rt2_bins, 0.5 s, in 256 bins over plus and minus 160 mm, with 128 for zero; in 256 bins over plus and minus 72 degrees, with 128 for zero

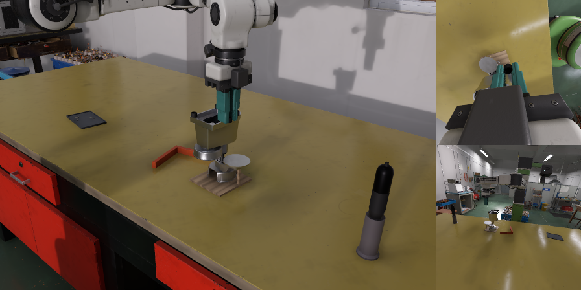R 544 -359 1006, 0 0 -100, -99 14 0, 16. Base. Camera -126 -928 1346, 68 60 -43, 67 -74 2

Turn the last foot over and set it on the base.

0 150 186 110 128 128 161 227 128 128 128
